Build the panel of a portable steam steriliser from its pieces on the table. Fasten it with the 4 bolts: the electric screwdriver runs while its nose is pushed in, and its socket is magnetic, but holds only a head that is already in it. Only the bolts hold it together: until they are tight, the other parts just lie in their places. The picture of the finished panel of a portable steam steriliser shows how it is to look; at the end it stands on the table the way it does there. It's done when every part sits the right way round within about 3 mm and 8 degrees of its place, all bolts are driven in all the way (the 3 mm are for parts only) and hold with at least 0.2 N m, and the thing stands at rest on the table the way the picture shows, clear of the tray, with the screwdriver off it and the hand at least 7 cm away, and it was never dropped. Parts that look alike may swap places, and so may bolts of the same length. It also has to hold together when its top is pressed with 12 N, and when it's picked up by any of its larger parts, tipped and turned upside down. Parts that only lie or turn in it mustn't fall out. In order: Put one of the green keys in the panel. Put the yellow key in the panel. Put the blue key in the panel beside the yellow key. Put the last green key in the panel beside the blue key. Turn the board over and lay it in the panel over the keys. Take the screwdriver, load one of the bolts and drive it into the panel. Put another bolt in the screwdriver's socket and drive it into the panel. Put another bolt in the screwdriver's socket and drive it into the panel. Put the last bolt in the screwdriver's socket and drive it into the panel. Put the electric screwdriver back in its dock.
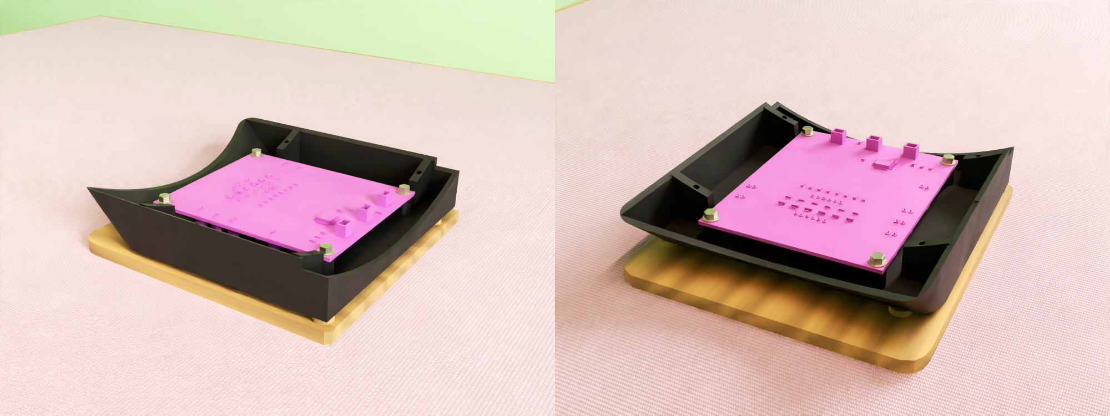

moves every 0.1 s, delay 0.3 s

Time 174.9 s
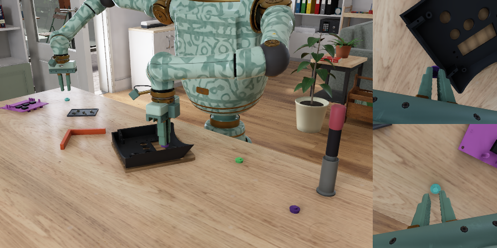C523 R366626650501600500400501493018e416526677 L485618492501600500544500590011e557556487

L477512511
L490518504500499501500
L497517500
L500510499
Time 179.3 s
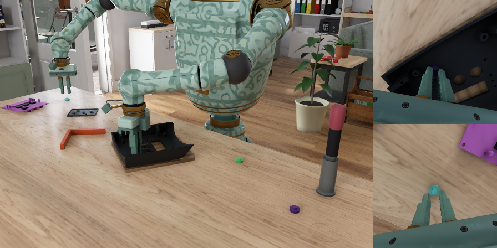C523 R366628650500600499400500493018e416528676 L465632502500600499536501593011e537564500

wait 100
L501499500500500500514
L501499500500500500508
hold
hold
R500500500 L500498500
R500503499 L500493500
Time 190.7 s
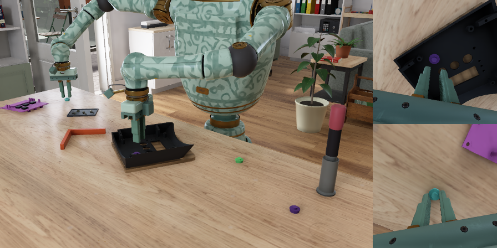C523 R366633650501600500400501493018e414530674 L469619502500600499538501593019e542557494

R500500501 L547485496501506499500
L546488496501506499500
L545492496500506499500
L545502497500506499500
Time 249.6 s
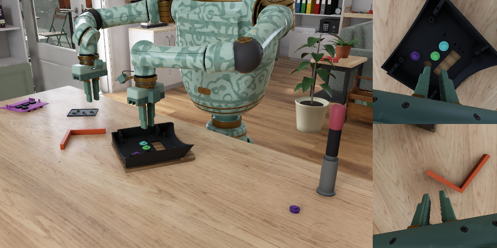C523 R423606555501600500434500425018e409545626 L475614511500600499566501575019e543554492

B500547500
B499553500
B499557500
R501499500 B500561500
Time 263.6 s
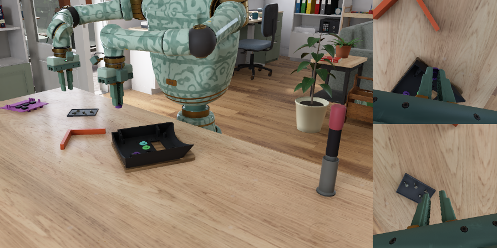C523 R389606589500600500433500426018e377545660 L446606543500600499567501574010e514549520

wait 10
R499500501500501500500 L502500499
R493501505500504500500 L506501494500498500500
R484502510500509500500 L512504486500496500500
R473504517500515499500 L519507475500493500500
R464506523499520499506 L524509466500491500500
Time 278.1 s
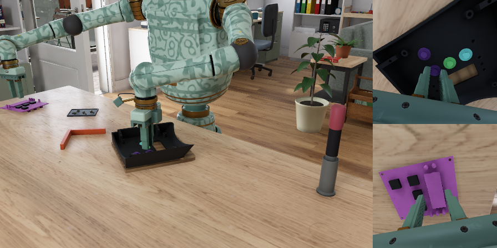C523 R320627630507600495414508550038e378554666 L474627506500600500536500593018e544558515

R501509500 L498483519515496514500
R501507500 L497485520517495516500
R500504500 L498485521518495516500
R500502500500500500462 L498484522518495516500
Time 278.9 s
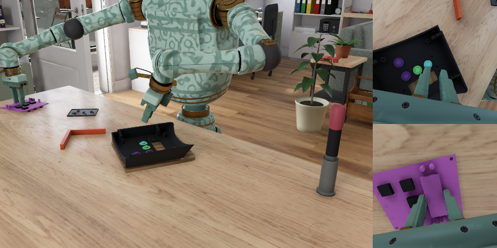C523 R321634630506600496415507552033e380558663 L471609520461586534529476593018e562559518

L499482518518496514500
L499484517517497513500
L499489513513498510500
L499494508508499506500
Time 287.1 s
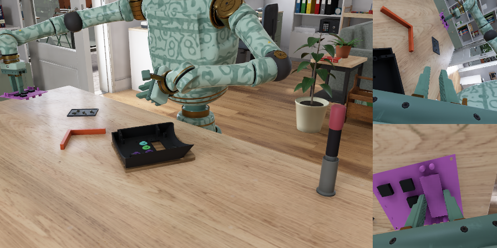C523 R323620629508600494416510553033e378551672 L465592535431537562520428566018e571569525

R545491470490507485500 L487486502521494491500
R546493469490507485500 L487486502521495490500
R546494470490507485500 L487486503521495490500
R545493472491507484500 L487486505521496491500
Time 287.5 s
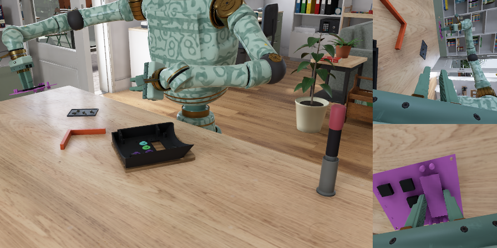C523 R340614619524595482425530558033e378550680 L459586536428527564502409541018e567571524

R545491473491507484500 L488486504521496491500
R544491473492506484500 L487486503521497490500
R545490472492505484500 L487486503521498490500
R546489471492505484500 L487487505520498491500
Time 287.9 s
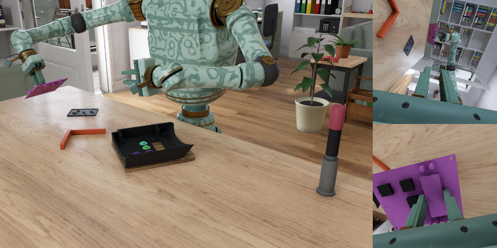C523 R360611606542585466440553560033e379554683 L452580538427516566486401509018e562573524

R548487471492506483500 L487489505518498491500
R547487471492506483500 L487492507514499494500
R545488472493505483500 L488495508509499497500
R545488473493505483500 L491497507504499498500
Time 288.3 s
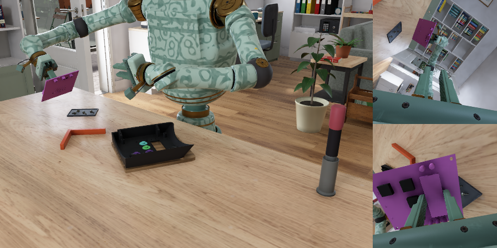C523 R380607595556569454460571558033e381560684 L446574539426505567473407477018e557575524

R546488473493504483500 L495498505
R546488475493503483500 L498499504
R545489475493503482500
R544489474494503482500 L501500500
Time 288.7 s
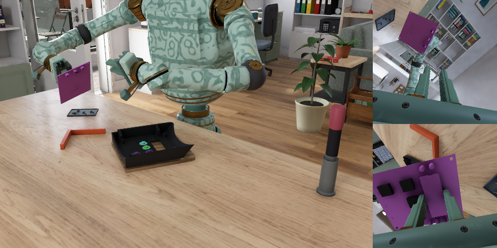C523 R400602583567548444484584553033e384568683 L441571541425500566467413463018e553576524

R543489472494502483500
R542490473494502484500
R538490476494502484500
R527491483496502488500
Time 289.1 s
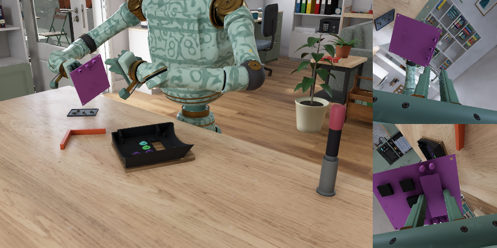C523 R420597572574524438509589545033e389578678 L440571542425501566467413463018e553576524

R517493488497502492500
R508496494499501496500
hold
hold
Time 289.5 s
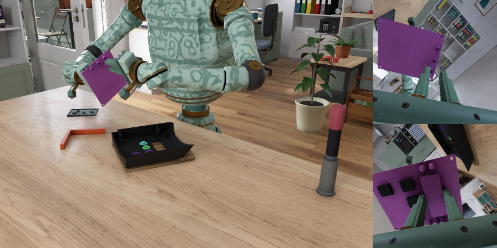C523 R435593562576503435530587539033e397589670 L440571542425501566467413463018e553576524

R500500501499500500500
hold
R501499500
hold
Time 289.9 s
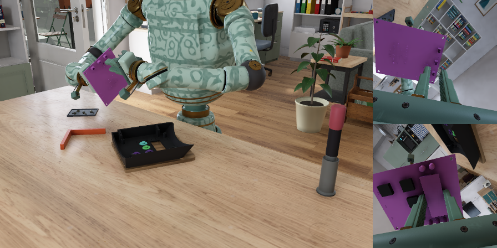C523 R437592561575500434533586538033e399590669 L440571542425501566467413463018e553576524

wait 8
L500499501
L498499502
L495500504
L491500507
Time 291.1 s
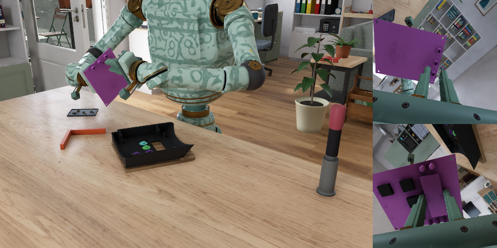C523 R437592561575499434533587537033e399591669 L440571542425500566467413463018e553576524

L488499510
L488499511
L488499511
L490499509
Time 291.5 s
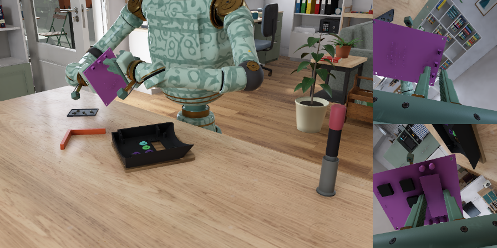C523 R437593561575500434533587537033e399591669 L438571544425500566467413463018e550577524

L492498508
L494498507
L496499506
L497500504
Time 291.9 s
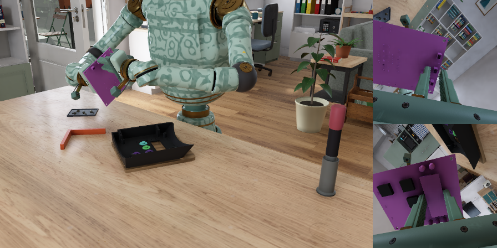C523 R437593561575499434533587537033e399590669 L433571548425500566467413463018e546578524

L498500502
hold
hold
L500500500500500500482
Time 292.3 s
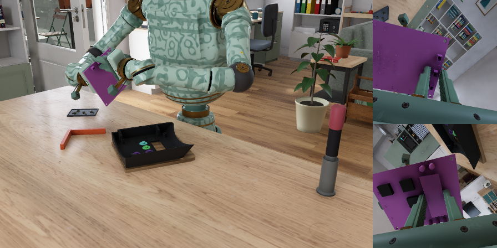C523 R437592561575499434533587537033e399591669 L430571550425500566467413463018e544578525

hold
hold
hold
hold
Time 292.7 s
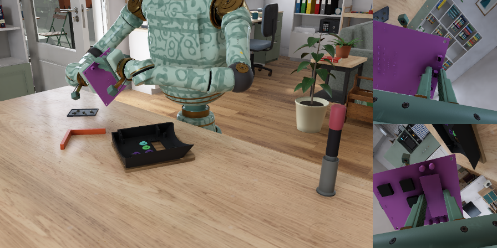C523 R437593561575499434533587537033e399591669 L430571550425500566467413463007e543578525

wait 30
R500499500500500500515
R500499500500500500505
hold
R497499504 L502499499
R492500509 L505498496
R483500518 L509499491499500497500
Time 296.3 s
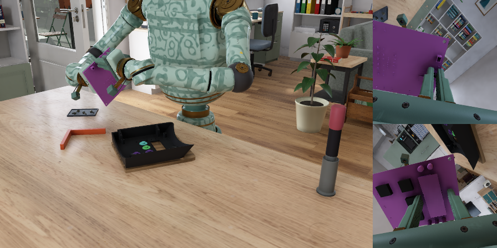C523 R437593561575500434533586537038e399590669 L430571550425500566467413463007e543578525

R474500526 L513501485498499494500
R470502526501500503500 L514503481495499489500
R471504520502499508500 L514505478493499483500
R475506512504498514500 L514505475492498479500
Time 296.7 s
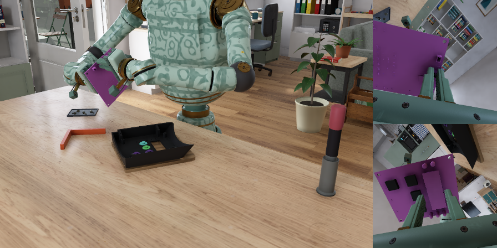C523 R433592565575500434533587537038e398589673 L432571548425502566465414463007e545577524

R482508505506498518500 L514506474491498478500
R485509501507498521500 L513507474491498479500
R485510499508497522500 L511509475491497479500
R484511498508496523500 L511514477490496479500
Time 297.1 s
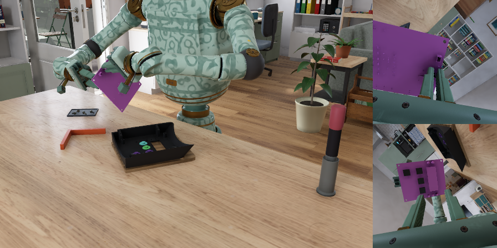C523 R420594573575511435523589540038e392582680 L438574539427526563446421470007e551565518

R484511498508496522500 L510519481490495480500
R484510499508495522500 L510524484490495480500
R484509500508495521500 L509525486489495480500
R487507500507496516500 L509525485489494480500
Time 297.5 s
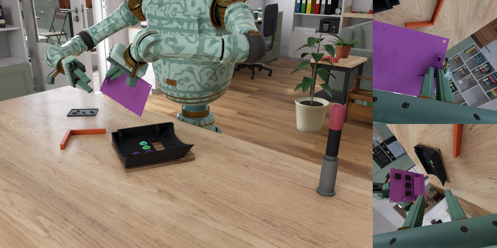C523 R414599573569541441491586550038e386573677 L444578528437556554425439476007e550552514

R492504500505497511500 L510524484489493480500
R497502500502499506500 L511524484488493481500
L511524485487493482500
R500500501500500501500 L511525484487493482500
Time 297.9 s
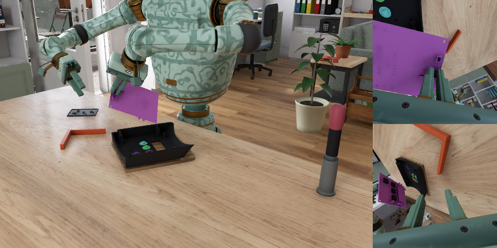C523 R407603572557566451463574557038e382565671 L448590520455580539411461477007e545545513

R500499501 L510524485487493482500
L510525487487493483500
L510526489488493484500
L508525493492495489500
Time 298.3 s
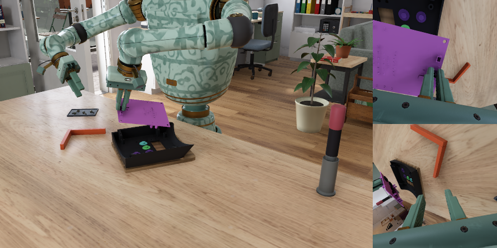C523 R406604572553570453458570558038e381564670 L453601513477595519406483471007e538541512

L505524496496498495500
L503521498498500498500
L500514499500500499500
L499507500
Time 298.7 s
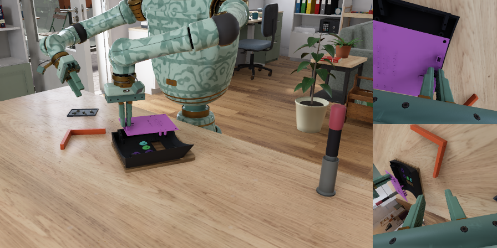C523 R406604572553570453458570558038e381564670 L457613508498600502407499463007e529540514

L500502501500500500500
hold
hold
hold
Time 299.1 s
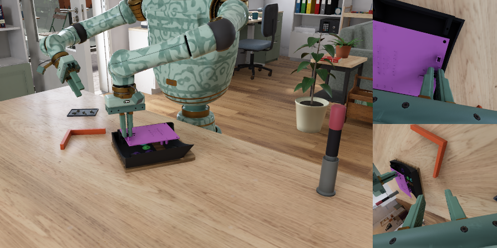C523 R406604572553570453458570558038e381564670 L458620507500600501407501463007e527544514

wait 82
L500500501
L500501501
L500503500
L500506500500500499500
L500508500
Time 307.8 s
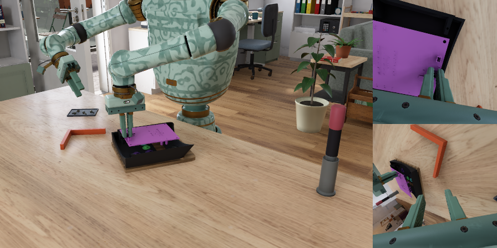C523 R406604572553570453458570558038e381564670 L458620507500600501407500463007e527544514

L500508501
L500508501
L500508501
L500506500
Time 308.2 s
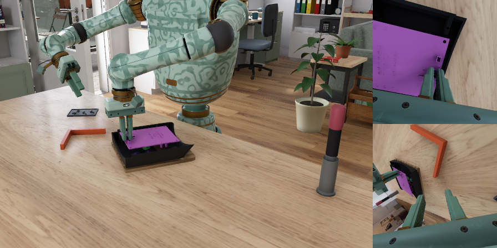C523 R406604572553570453458570558038e381564670 L457623507501600501407501463007e526545515

L501504500
L501503501
hold
L500500502
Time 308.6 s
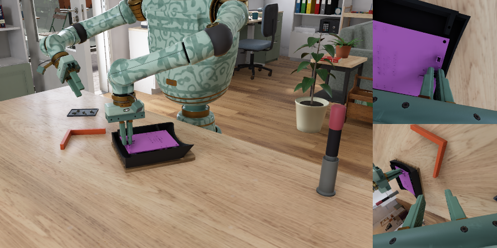C523 R406604572553570453458570558038e381564670 L457626507501600501407501463007e526548515

L500500501
L500500501500500500500
hold
hold
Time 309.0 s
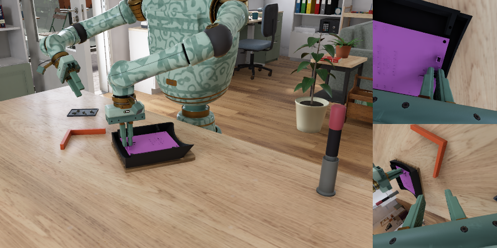C523 R406604572553570453458570558038e381564670 L457627507501600501407501463007e525548516

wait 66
L500499500500500500515
L500499500500500500512
hold
R500500503500498502500 L500494501
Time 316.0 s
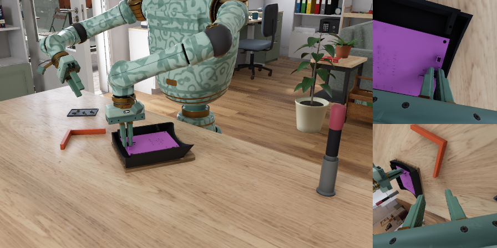C523 R406604572553570453458570558038e381564670 L457627507501600501407501463007e525548516

R498502506499495504497 L500487501
R496505510498491508507 L503476499500501500500
R495507515498486513500 L507466496500503500500
R495508517498484516500 L517468491500508500500
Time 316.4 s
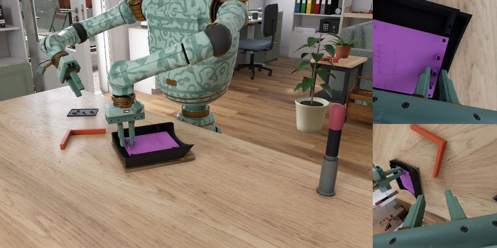C523 R406604572553571454457570557038e381563670 L457626507501600501407501463019e525548515

R494508516497483517494 L530476486500514500505
R493508517497482516500 L538482482500518500500
R493508518498482516500 L541485481500521500500
R491509519499482515500 L543485481501522499500
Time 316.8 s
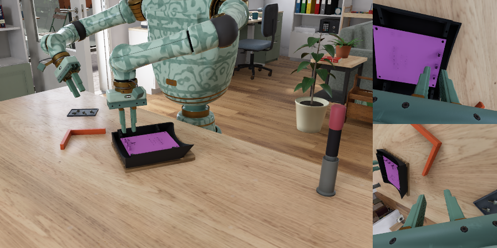C523 R404607578548578460435562544035e380561672 L461614505501600500405501469019e531540513

R491510518500481514495 L544484483501522499505
R491510518501480514500 L544485484500522500500
R492510518501479514500 L546487484500522500500
R492509518501479513500 L547487483500522499500
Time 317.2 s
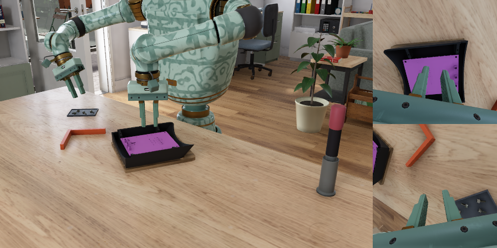C523 R401611586538587469413545521029e379557675 L479607497501600500400501499024e548534512

R492509517501480513494 L546487483500522499505
R492509517502480512500 L545487483500522500500
R492510518504479511500 L546486483500523500500
R492509519505478510500 L548484483500523499500
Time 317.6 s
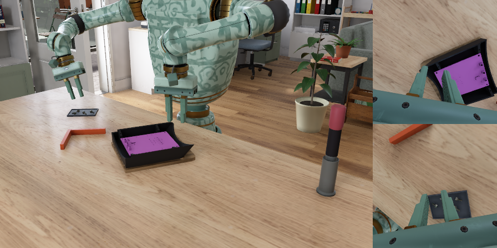C523 R397616594527594479404525491024e379554677 L499601491501600500406501533029e566531515

R492508519505478510494 L549483483500522499505
R491508518505479510500 L547483482500522499500
R492508517505480509500 L544485481500522499500
R493511514504484507500 L544485481500522499500
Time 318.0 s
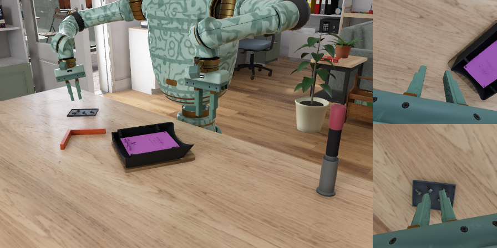C523 R393620601515598490408510461018e378552678 L519595484501600500422501563034e581530521

R495514510503489505500 L545484481500522499505
R498513506501494503500 L545484481500522499500
R500511502 L545485481500522500500
R500507500 L545486482500522500500
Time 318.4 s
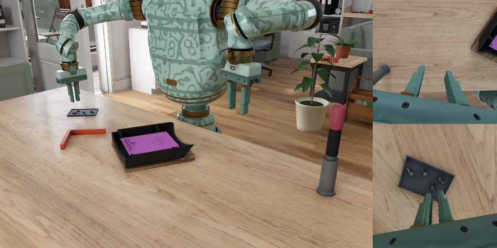C523 R389625609503600499423502436012e378550678 L540588476501600500448501585039e592531527

R500502499500500500500 L547485481500522499504
L547485481499522499500
L547484481499522499500
L546484481500522499500
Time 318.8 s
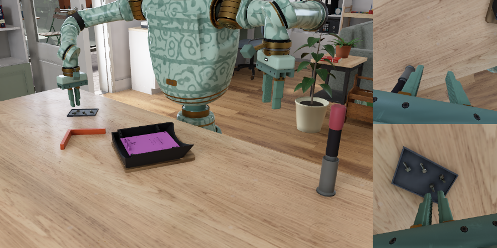C523 R388630610501600500427500432012e378552678 L560581469500600500479500598044e596533531

L544484482500522499504
L538488484499519499500e488487492
L531494487499515499500
R501500501 L520499492499509498500
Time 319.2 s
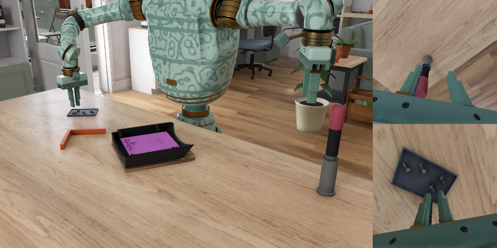C523 R388629610501600500427500432012e378552678 L581575461499600500513500599048e596531531

L508503496500504498500
L502502498500501499500
hold
hold
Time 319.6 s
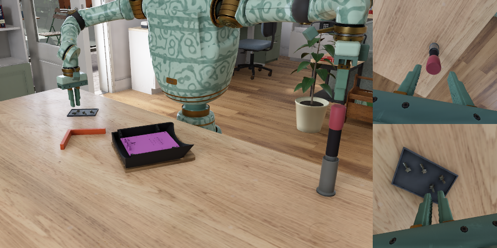C523 R388630610501600500427500432012e378551677 L594572456500600499535501594052e592527527

hold
hold
hold
hold
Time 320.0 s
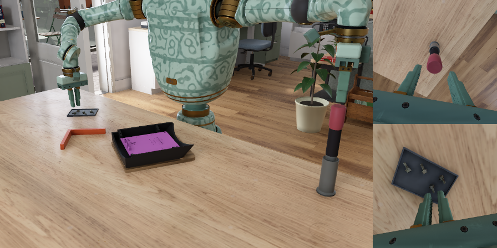C523 R388630610501600500427500432012e378551678 L595573456500600500536500593052e591527527

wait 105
L500501500
L500502500
L500507500
L500514501
L500521502
L500526502
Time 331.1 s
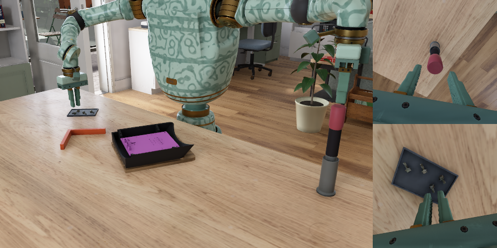C523 R388630610501600500427500432012e378551678 L595574456500600499536500593052e591527527

R500501501500499500500 L501528500
R501504501500498500500 L500528498
R501507501500497500500 L499525498
R501510502500496500500 L499522499
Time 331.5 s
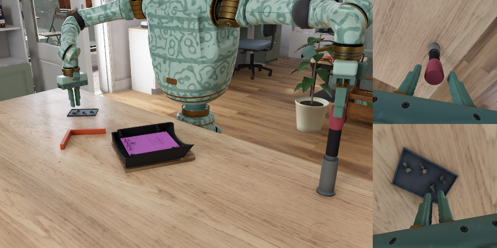C523 R388630610501600500427500432012e378551678 L595584456501600500536500593052e592530528

R501510501500497500500 L500516500
R501509500500498500500 L501511502
R501506500 L500507502
R500503501 L500504501
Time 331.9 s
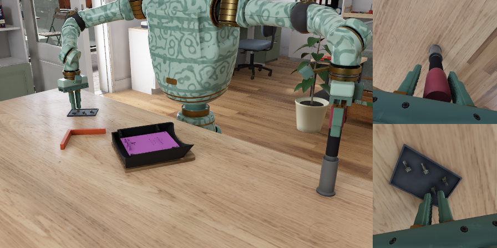C523 R389633611501600500430501428012e379552677 L594595455501600500536500593052e591533527

L500502500
hold
R500500500
R500500500500500500488 L500499501500500500460
